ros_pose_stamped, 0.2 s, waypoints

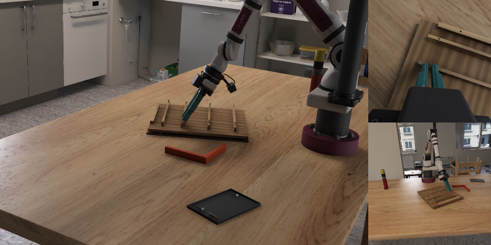R 419 171 51, 38 31 -87, 63 -77 0, 6. Camera -309 1556 567, 44 -84 -32, -87 -49 6
pose: {position: {x: 0.4187, y: 0.1710, z: 0.0514}, orientation: {x: -0.911, y: -0.326, z: -0.236, w: 0.085}}
gripper: {position: 0.0060}

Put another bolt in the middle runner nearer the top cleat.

pose: {position: {x: 0.4187, y: 0.1710, z: 0.0486}, orientation: {x: -0.911, y: -0.326, z: -0.236, w: 0.085}}
gripper: {position: 0.0032}
